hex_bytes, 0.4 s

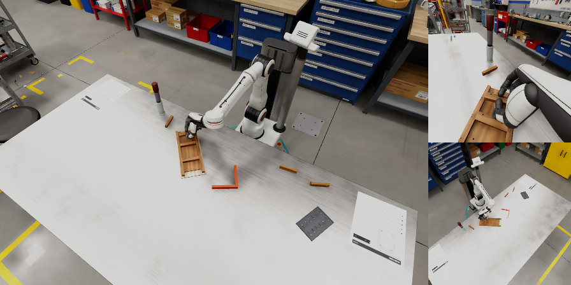R -160 1032 894, -45 89 -10, -20 1 98, 0, tips 24 51 155, 26 80 157, 9 63 91, -14 60 82, -31 59 74. Base. Camera 1847, 0 78 63, 100 0 0

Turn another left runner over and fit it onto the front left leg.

7F27FE82B800800800FFF80180780C800800800800800800800800800800800800800800800
